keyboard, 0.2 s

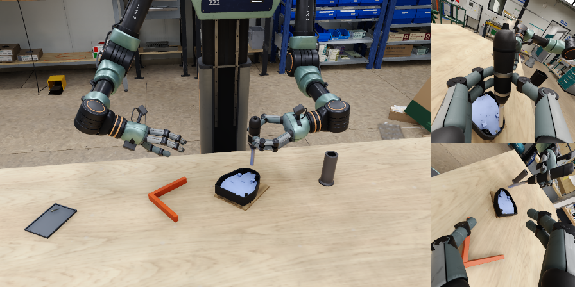R -118 566 894, 86 50 13, 47 -65 -60, 87, tips 0 -56 145, 12 49 147, -12 48 147. L 109 517 888, -97 15 -19, -23 -35 91, 24, tips 0 21 145, 12 -21 145, -12 -20 146. Base. Camera 720, 0 52 85, 100 0 0

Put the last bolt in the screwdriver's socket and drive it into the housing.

R> a16 f14 s9 k10 q6 j5 x19 thumb 0 6 0 index 0 -8 -9 middle 0 -8 -9 L> d1 r7 w7 k3 x15
